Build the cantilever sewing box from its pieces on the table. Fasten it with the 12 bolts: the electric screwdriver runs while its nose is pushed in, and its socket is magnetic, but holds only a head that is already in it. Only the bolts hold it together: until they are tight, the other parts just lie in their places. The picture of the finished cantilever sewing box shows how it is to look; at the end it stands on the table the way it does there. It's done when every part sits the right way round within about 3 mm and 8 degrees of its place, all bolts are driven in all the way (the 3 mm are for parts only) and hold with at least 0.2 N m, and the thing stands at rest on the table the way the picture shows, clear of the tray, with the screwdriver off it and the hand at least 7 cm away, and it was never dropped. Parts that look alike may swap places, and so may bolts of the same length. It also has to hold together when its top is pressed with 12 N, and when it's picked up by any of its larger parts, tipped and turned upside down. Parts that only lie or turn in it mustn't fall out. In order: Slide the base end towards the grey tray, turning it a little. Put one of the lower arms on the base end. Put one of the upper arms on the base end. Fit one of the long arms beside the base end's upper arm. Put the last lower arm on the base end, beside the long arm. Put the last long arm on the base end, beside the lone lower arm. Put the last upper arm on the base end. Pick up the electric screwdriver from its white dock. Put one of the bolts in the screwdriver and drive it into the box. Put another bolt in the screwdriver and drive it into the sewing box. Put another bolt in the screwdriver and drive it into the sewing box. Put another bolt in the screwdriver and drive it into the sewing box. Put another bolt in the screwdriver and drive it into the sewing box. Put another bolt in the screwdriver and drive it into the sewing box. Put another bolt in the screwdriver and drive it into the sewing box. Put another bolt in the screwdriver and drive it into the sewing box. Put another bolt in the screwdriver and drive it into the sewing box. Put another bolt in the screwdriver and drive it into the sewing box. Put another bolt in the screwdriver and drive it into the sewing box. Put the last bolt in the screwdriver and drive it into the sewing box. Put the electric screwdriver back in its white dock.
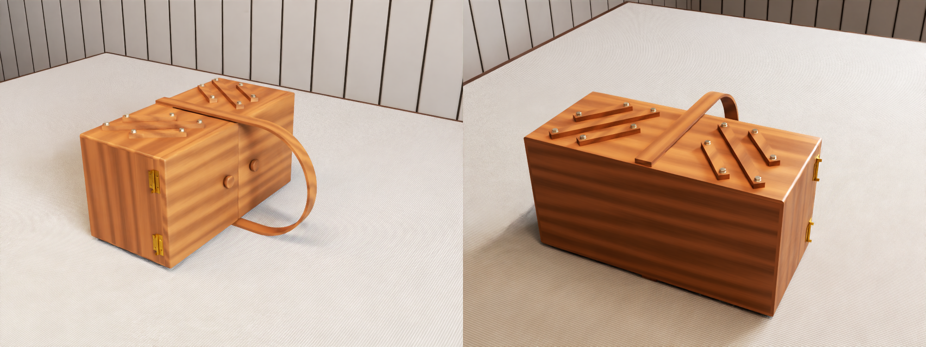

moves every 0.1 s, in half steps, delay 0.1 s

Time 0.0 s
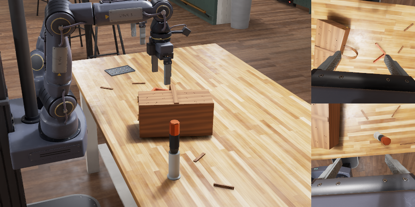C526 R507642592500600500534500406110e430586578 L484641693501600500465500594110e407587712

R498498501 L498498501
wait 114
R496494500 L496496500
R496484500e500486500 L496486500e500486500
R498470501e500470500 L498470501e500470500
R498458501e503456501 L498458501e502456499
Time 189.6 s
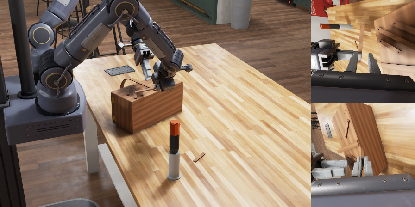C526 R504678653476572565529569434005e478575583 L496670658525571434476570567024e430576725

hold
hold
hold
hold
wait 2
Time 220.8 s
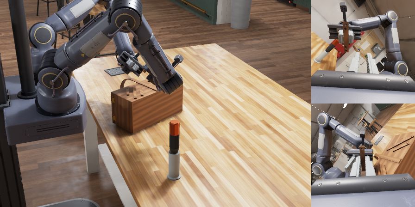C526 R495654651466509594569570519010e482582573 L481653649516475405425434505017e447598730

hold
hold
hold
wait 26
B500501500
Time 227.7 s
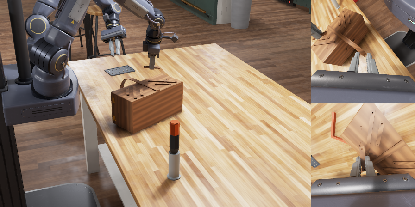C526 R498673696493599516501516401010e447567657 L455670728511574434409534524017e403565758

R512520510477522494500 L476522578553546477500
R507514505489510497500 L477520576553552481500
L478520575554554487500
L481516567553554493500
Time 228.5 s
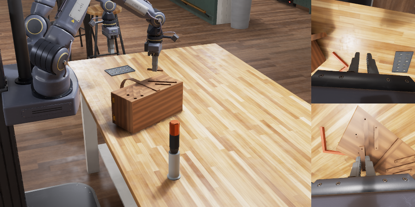C526 R501677698498600500487499401010e443573672 L447677757502600496461505592017e397559750

hold
hold
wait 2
L498498496502500499500
hold
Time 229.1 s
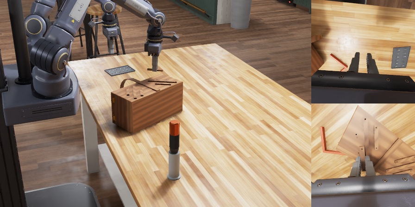C526 R501677698498600500487499401010e443573672 L447677757501600500466501594017e397558748

hold
hold
R499500498
R510508502
R522518507502500499500
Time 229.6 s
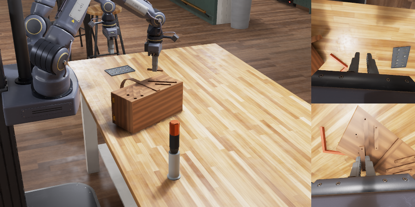C526 R501677698498600500487499401010e443573672 L447677757501600500466500594017e397558748

R530526509501500497500
R529528512
R517524507502500499500
R505518502
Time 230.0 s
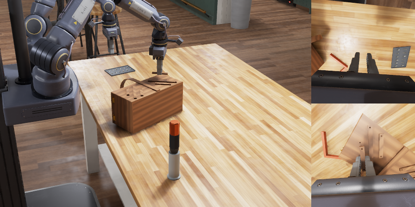C526 R507682700499600500487500401010e448579675 L447677757501600500466500594017e397558748

R500512500
R497510499
R499506498
R499504498
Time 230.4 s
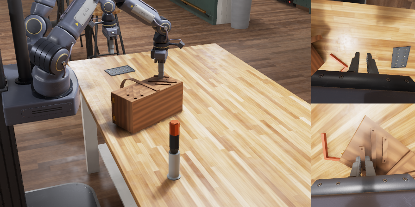C526 R508686701499600501487500401010e450581676 L447677757501600500466500594017e397558748

R499502498
R499502498
R499502498
R499502498
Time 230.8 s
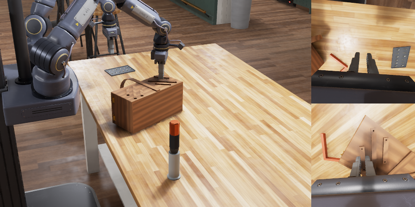C526 R508687701499600501487500401010e450582676 L447677757501600500466500594017e397558748

R497502499
R497504499
R499504498
R499504498
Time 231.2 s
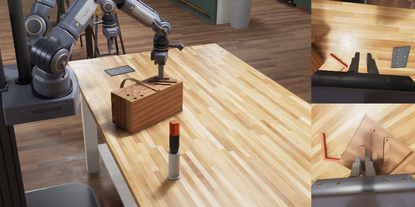C526 R508688701499600501487500401010e450582676 L447677757501600500466500594017e397558748

R499506498
R497508499
hold
hold
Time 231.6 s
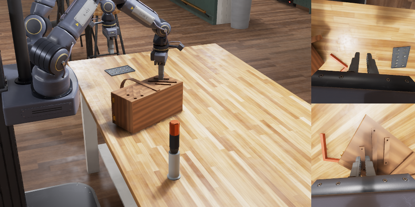C526 R508688701500600500487500401010e450582676 L447677757501600500466500594017e397558748

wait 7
R498504496
hold
R498502496
R498500496
R500498496500498500500
hold
hold
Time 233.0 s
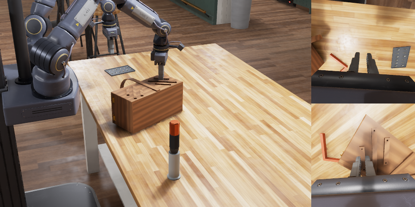C526 R508688701499600500488500401010e450582676 L447677757501600500466500594017e397558748

R499502498
R499504498
R498504496e497506508
R496504497
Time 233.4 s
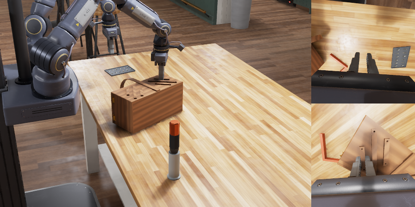C526 R508689700500600501488500401010e451582676 L447677757501600500466500594017e397558748

R496506497
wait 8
R496506497500500500514
R496504497500500500507
R496500497
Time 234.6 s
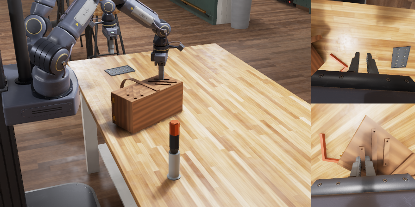C526 R508689700500600500488500401010e450583677 L447677757501600500466500594017e397558748

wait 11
R499500498
hold
hold
hold
hold
hold
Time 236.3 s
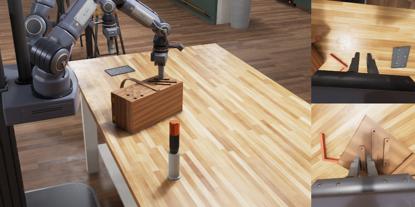C526 R508689700500600500488500401017e450583677 L447677757501600500466500594017e397558748

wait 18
R499500498500500500540
R498486496500500500540
R499470494500500500540
R501460468500500500540
R504458435500498500529
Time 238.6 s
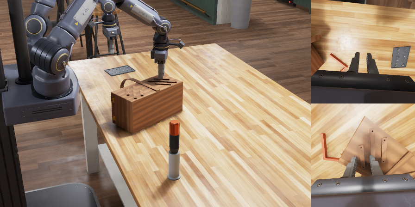C526 R508685699500600500488500401040e449581676 L447677757501600500466500594017e397558748

R506464409 L499498498
R507472397502498499500
R506480395500496500500
R507480393
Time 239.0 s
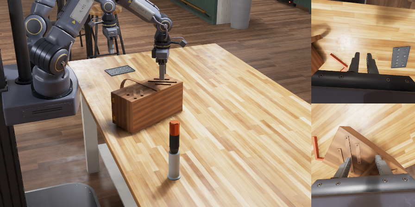C526 R510678679500600501489501401062e449572665 L447677757501600500466500594017e397558748

R508482392500498500500
R510484395500498500500e510484450
R509484393498498501500
R505486398500496500500
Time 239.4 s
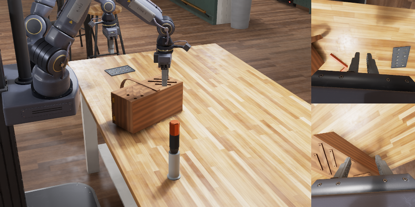C526 R512674656500600501491501400062e450567652 L447677757501600500466500594017e397558748

R505486393
R507484393500498500500
R507482393498498501500
R507484393498498501500
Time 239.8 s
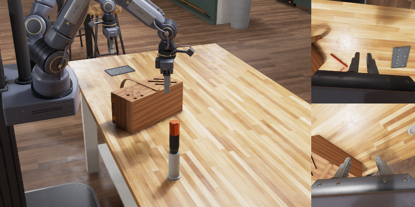C526 R514671632500600501494501400062e452564639 L447677757501600500466500594017e397558748

R508486394499498498500
R508488392499498498500e512508458
R508488390500496500500
R507488393
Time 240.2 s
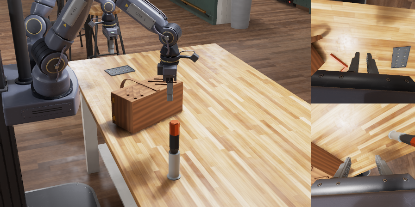C526 R516668609500600501496501400062e454565628 L447677757501600500466500594017e397558748

R508486390499498498500
R505486398499498498500
R504486396498496501500
R504488405
